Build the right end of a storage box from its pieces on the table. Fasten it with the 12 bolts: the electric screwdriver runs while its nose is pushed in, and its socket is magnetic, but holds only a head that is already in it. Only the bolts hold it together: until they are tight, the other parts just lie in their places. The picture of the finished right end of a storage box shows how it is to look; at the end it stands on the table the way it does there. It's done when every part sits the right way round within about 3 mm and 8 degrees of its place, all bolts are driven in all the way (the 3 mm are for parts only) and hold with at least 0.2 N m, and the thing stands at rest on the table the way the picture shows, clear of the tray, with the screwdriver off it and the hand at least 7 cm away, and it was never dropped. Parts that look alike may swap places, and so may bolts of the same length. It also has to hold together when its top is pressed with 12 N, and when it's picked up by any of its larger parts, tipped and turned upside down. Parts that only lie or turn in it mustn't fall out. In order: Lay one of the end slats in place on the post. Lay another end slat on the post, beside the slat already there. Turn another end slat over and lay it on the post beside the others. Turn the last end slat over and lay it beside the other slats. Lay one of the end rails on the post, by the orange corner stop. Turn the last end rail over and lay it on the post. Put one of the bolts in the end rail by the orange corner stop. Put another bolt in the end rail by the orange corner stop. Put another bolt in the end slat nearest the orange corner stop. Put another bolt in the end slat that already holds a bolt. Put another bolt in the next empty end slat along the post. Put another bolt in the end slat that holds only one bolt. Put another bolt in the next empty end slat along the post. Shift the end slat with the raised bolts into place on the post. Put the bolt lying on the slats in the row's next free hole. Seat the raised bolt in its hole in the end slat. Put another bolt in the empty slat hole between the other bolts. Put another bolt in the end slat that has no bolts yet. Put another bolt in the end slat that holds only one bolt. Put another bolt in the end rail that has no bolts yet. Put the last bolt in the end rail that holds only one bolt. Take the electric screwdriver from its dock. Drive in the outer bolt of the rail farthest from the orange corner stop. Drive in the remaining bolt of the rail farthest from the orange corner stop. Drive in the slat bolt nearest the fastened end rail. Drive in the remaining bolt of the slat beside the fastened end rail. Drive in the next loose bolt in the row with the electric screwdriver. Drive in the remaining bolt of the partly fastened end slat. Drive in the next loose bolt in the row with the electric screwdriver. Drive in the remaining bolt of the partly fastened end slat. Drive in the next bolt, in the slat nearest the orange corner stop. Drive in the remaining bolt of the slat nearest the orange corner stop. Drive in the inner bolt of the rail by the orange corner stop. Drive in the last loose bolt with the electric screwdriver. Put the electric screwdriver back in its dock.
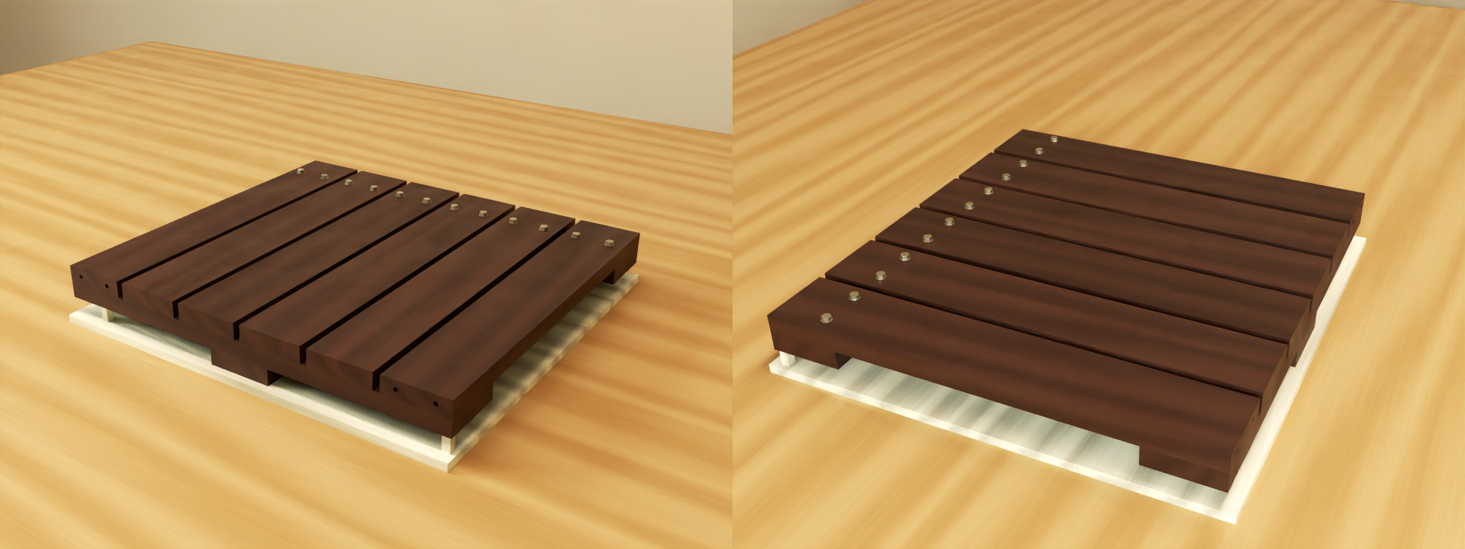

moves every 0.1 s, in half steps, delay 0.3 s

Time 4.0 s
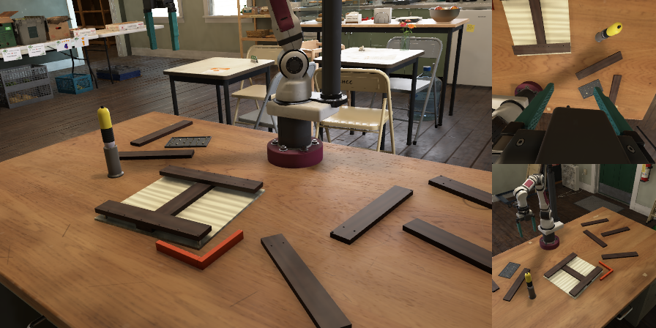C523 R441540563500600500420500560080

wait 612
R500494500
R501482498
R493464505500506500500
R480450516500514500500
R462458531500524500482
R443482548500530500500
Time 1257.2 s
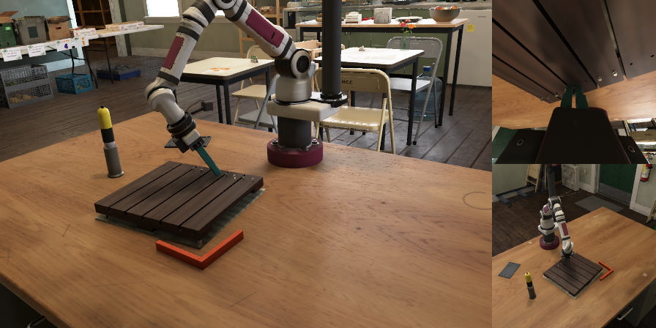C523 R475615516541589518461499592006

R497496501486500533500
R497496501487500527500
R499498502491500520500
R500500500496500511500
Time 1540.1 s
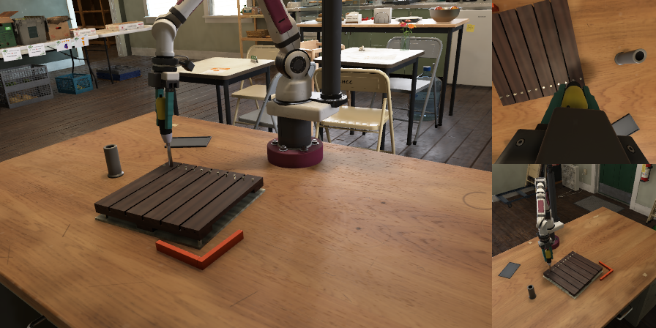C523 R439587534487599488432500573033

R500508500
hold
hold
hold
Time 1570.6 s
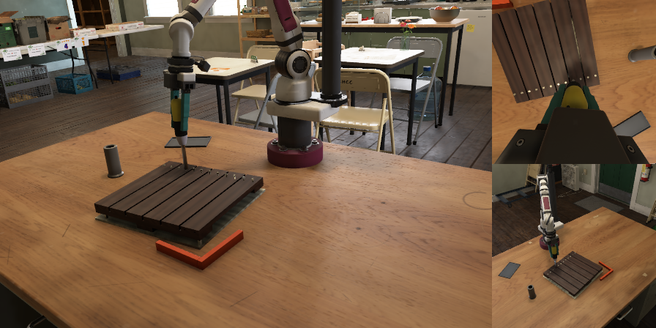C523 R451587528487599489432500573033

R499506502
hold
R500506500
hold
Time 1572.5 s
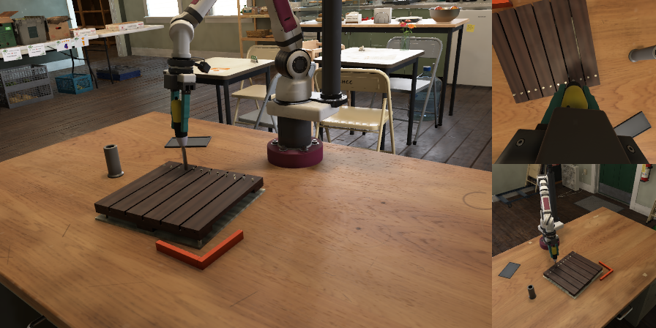C523 R451588528487599488432500573033

R507476495
R520478488499500502500
R527486485
R527492488
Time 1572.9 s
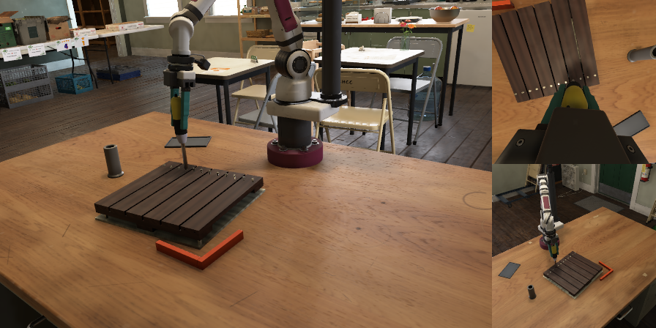C523 R451585528487598489432499573033

R518496492
R509498496
hold
hold
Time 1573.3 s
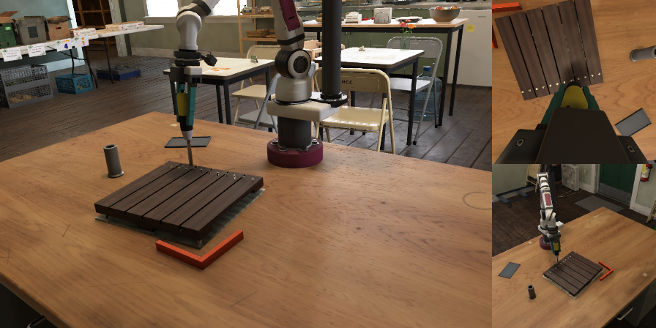C523 R456583525486598488432499573033

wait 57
R500504500
R500508500
R501508498
R501506498
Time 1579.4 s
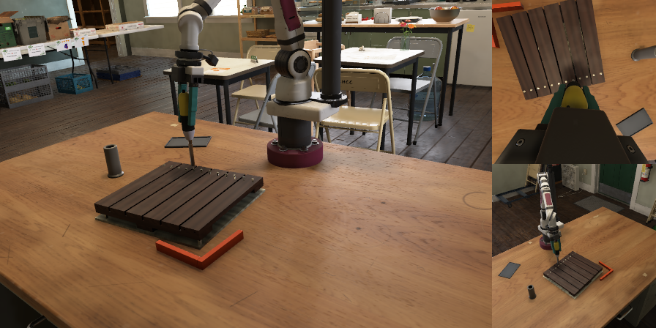C523 R457583525486598488432499573033

R503508499
R502510501
R502510501
R500510500
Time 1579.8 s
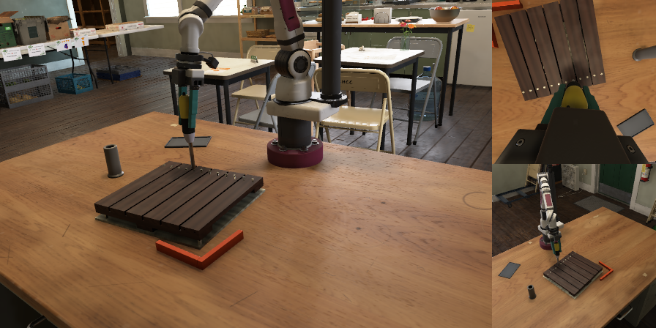C523 R457585525487598488432500573033

hold
hold
hold
hold
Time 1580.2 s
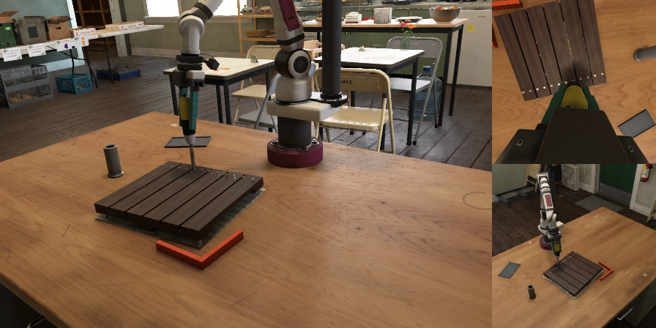C523 R457586525486598488432499573033

hold
hold
hold
hold
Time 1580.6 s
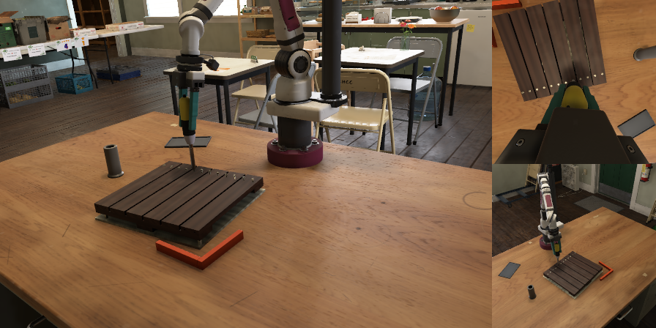C523 R457586525486598488432499573033

R502504501
hold
hold
R503506499
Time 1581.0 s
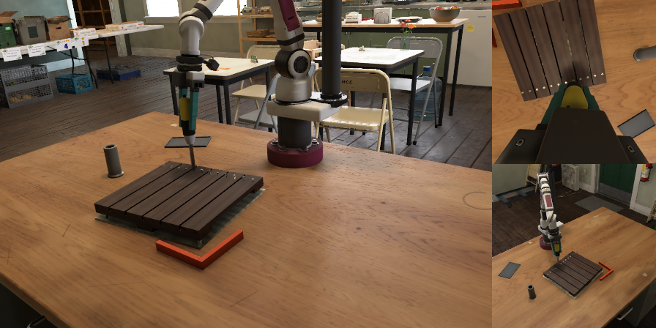C523 R457586525486598488432499573033

hold
R500506500
hold
hold
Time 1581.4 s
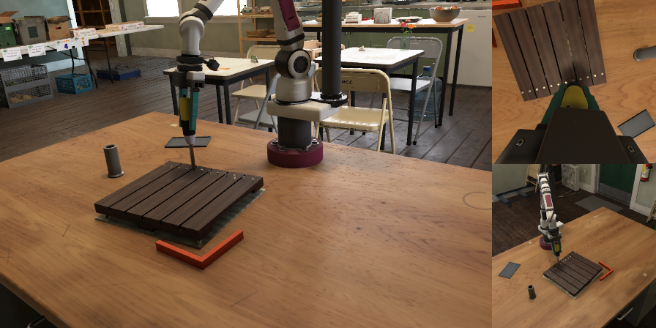C523 R457586525486598488432499573033

R502506501
hold
hold
R500506500
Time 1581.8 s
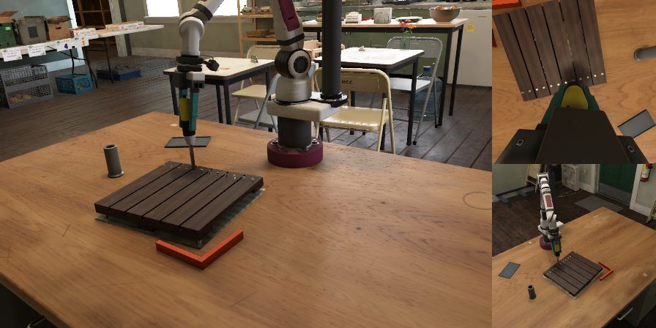C523 R457586525486598488432499573033

hold
hold
R503506499
hold
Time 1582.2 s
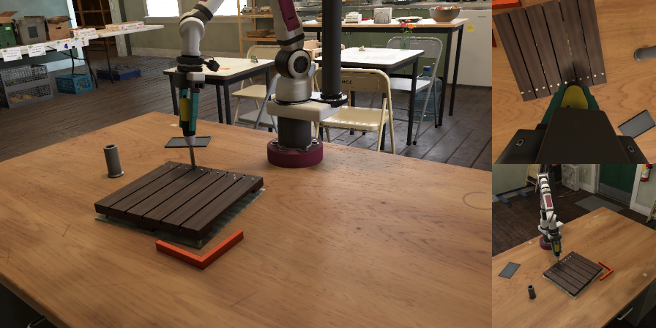C523 R457587525486598488432499573033

hold
R500506500
hold
hold
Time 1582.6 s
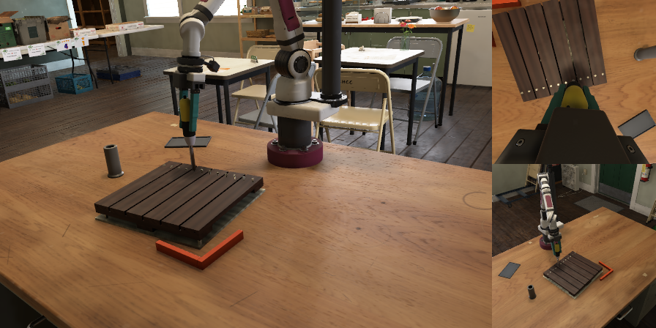C523 R457587525486598488432499573033

R500506500
hold
R500506500
hold
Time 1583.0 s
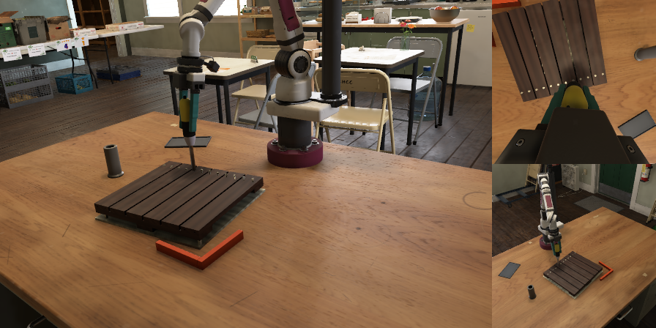C523 R457587525486598488432499573033

R501506498
hold
R500506500
hold
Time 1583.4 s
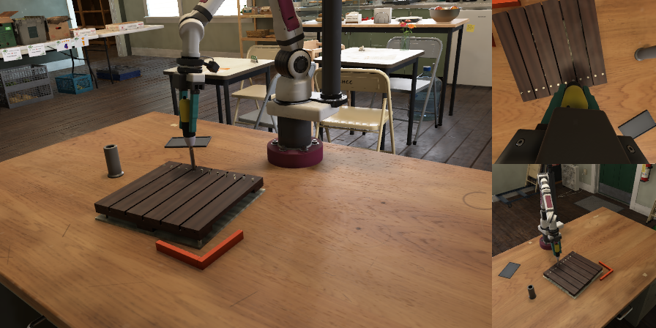C523 R457587525486598488432499573033

hold
hold
R500506500
hold
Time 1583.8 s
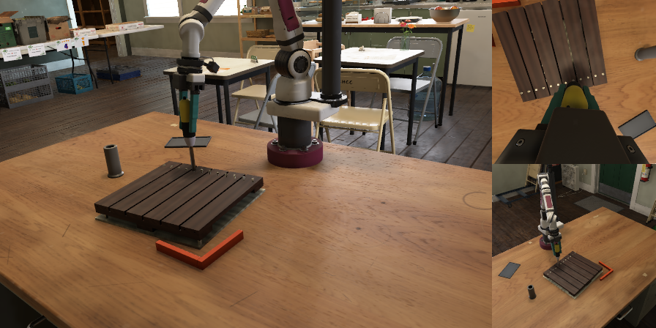C523 R457587525487598488432499573033

R501506498
hold
hold
hold
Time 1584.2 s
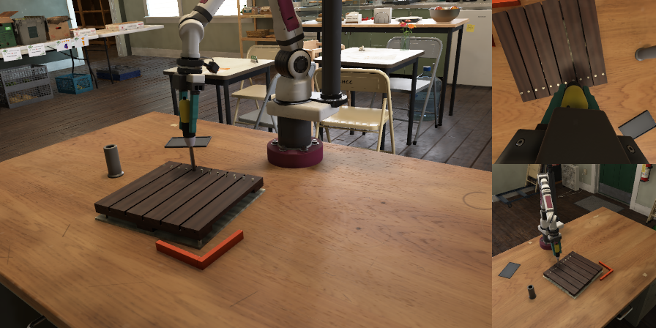C523 R457588525487598488432499573033

R500506500
hold
R500506500
hold
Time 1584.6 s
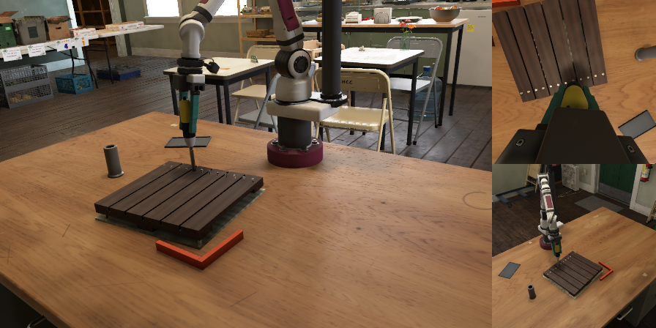C523 R457588525486598489432499573033

hold
hold
hold
hold
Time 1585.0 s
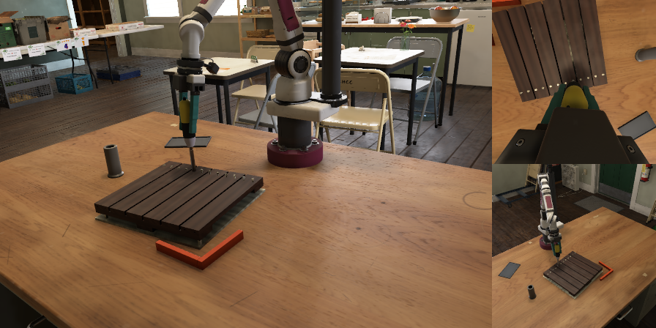C523 R457588525486598488432499573033

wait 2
R500500500
R500492500
R502484501
R502476501
R510474494
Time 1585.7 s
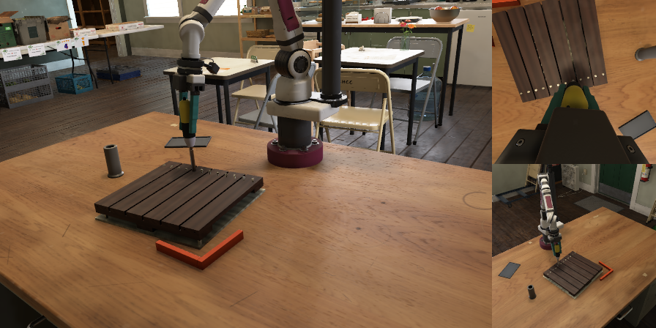C523 R457587525486598488432499573033

R523482488
R527490485
R524494486
R515496490
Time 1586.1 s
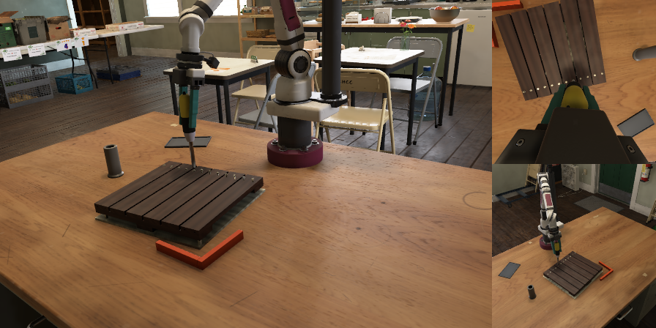C523 R458583524486598488432499573033

R506498497
hold
hold
hold
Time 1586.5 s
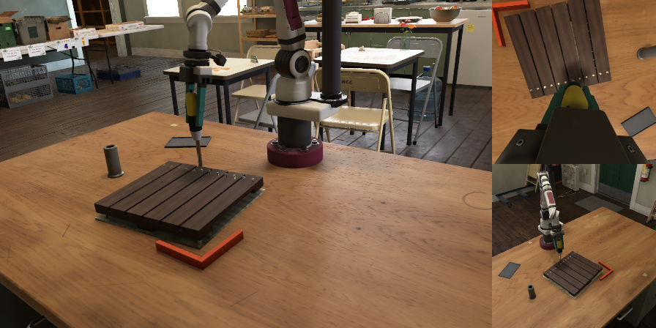C523 R462583521486598488432499573033

hold
hold
hold
hold
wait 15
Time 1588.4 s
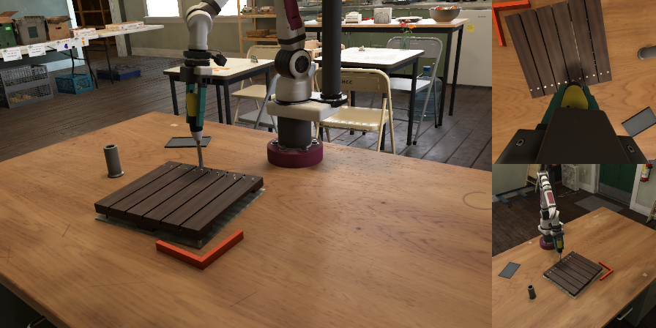C523 R462583522487598488432499573033

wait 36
R500502500
R499508497
R499510497
R501508498
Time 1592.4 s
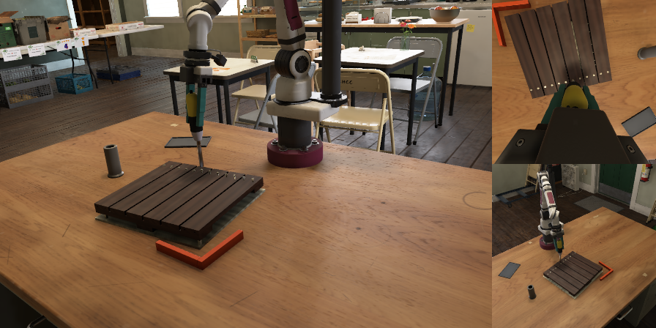C523 R462583522486598488432499573033

R501506498
R500508500
R500510500
R502510501
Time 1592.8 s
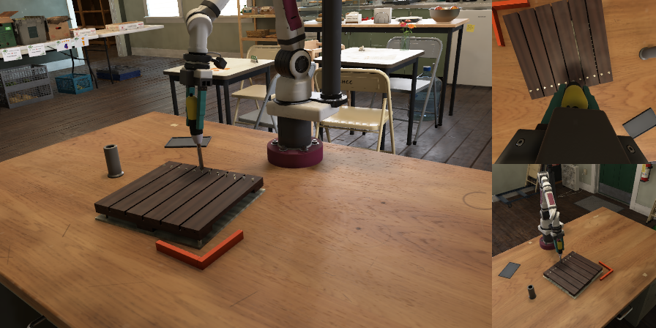C523 R462585521486598488432499573033

R502510501
hold
hold
hold
